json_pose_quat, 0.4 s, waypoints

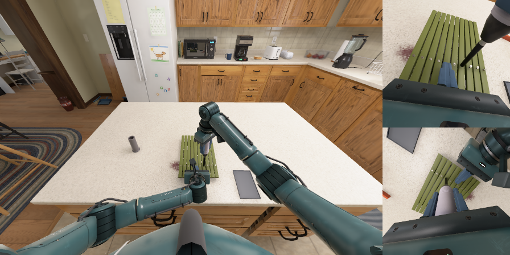R 522 -67 175, 1 -1 -100, -71 71 -1, 34. L 499 -25 50, 83 0 -56, 0 -100 0, 0. Base. Head 0 39. Camera 113 0 634, 78 0 -63, 0 -100 0
{"right": {"position": [0.522, -0.067, 0.175], "rotation": [0.001, -0.382, 0.924, -0.004], "gripper": 0.034}, "left": {"position": [0.499, -0.025, 0.050], "rotation": [0.001, 0.884, -0.002, 0.468], "gripper": 0.000}, "base": [0.000, 0.000, 0.000], "head": [0.001, 0.679]}

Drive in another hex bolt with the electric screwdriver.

{"right": {"position": [0.523, -0.067, 0.170], "rotation": [0.000, -0.381, 0.924, -0.003], "gripper": 0.000}, "left": {"position": [0.499, -0.024, 0.045], "rotation": [-0.001, 0.887, -0.002, 0.461]}, "head": [-0.001, 0.679]}
